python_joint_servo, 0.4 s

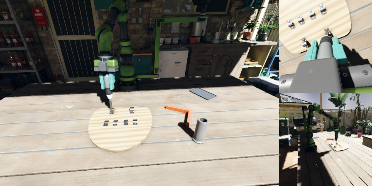R joints 10 3 -4 118 -15 58 -15, 350 -85 171, 15 -4 -99, -24 -97 0, 32. Camera 906 29 422, -88 5 -47, 7 100 -2
arm.servo_j([0.167, 0.061, -0.074, 2.056, -0.265, 1.014, -0.267])
arm.gripper.move(0.032)

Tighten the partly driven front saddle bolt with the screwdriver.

arm.servo_j([0.169, 0.068, -0.076, 2.048, -0.275, 1.023, -0.262])
arm.gripper.move(0.000)
